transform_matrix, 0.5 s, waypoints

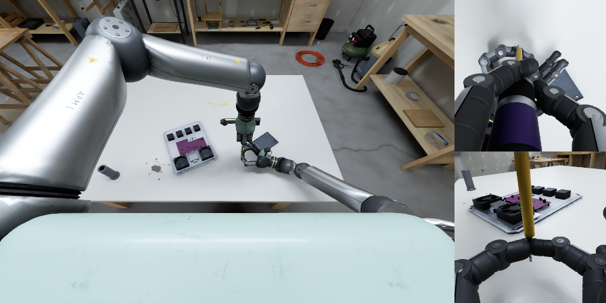R 500 -75 68, 34 94 -3, 94 -34 -1, 0, tips 0 -8 129, 23 77 145, 0 5 131, -23 78 145. L 513 -77 190, 6 -4 -100, 100 -6 6, 24, tips 0 9 144, 23 -1 147, 0 -33 147, -23 10 140. Base. Head 0 60. Camera 122 -2 749, 50 0 -87, 0 -100 0
right matrix: 0.019 0.939 0.342 0.500 0.026 -0.343 0.939 -0.075 0.999 -0.008 -0.031 0.068; gripper: 0.000; thumb: 0.000 -0.008 0.129; index: 0.023 0.077 0.145; middle: 0.000 0.005 0.131; ring: -0.023 0.078 0.145
left matrix: 0.064 0.996 0.056 0.513 0.997 -0.062 -0.041 -0.077 -0.037 0.059 -0.998 0.190; gripper: 0.024; thumb: 0.000 0.009 0.144; index: 0.023 -0.001 0.147; middle: 0.000 -0.033 0.147; ring: -0.023 0.010 0.140
base: 0.000 0.000 0.000
head: -0.002 1.049

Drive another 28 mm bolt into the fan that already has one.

right matrix: 0.019 0.939 0.342 0.500 0.028 -0.342 0.939 -0.074 0.999 -0.008 -0.033 0.069; thumb: 0.000 -0.003 0.124; index: 0.023 0.078 0.145; middle: 0.000 0.000 0.128; ring: -0.023 0.079 0.145
left matrix: 0.057 0.997 0.061 0.512 0.998 -0.055 -0.042 -0.077 -0.038 0.063 -0.997 0.191; gripper: 0.010; thumb: 0.000 -0.010 0.134; middle: 0.000 -0.006 0.139; ring: -0.023 0.011 0.139
